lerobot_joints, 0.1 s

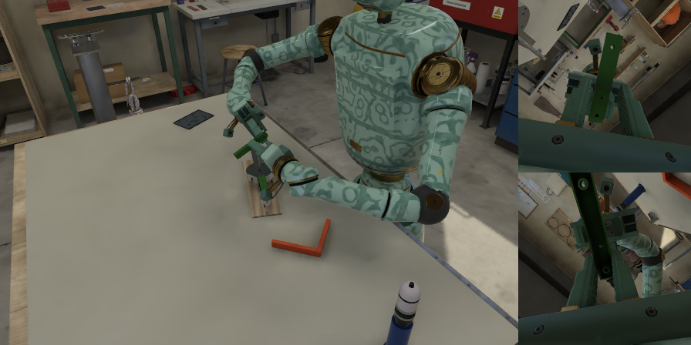R joints 73 46 -79 107 -31 27 24, 496 -7 218, 12 99 -8, -50 -1 -86, 18. L joints 49 35 -45 98 -70 50 37, 524 22 202, 12 -99 -4, 50 2 86, 31. Torso joints 253. Base. Camera 910 883 779, -34 -75 -57, -89 44 -5
{"right_j1.pos": 73.2, "right_j2.pos": 46.2, "right_j3.pos": -79.1, "right_j4.pos": 107.1, "right_j5.pos": -30.7, "right_j6.pos": 26.9, "right_j7.pos": 24.0, "right_grip.pos": 16, "left_j1.pos": 48.9, "left_j2.pos": 34.7, "left_j3.pos": -44.9, "left_j4.pos": 98.2, "left_j5.pos": -70.1, "left_j6.pos": 50.2, "left_j7.pos": 37.2, "left_grip.pos": 29, "t1.pos": 253.3, "forward.pos": 0.0, "left.pos": 0.0, "turn_left.pos": 0.0}

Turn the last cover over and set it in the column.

{"right_j1.pos": 73.3, "right_j2.pos": 46.2, "right_j3.pos": -79.1, "right_j4.pos": 107.1, "right_j5.pos": -30.7, "right_j6.pos": 27.0, "right_j7.pos": 24.0, "right_grip.pos": 0, "left_j1.pos": 49.7, "left_j2.pos": 33.2, "left_j3.pos": -46.0, "left_j4.pos": 97.5, "left_j5.pos": -71.0, "left_j6.pos": 49.0, "left_j7.pos": 38.3, "left_grip.pos": 29, "t1.pos": 253.3, "forward.pos": 0.0, "left.pos": -0.1, "turn_left.pos": 0.0}
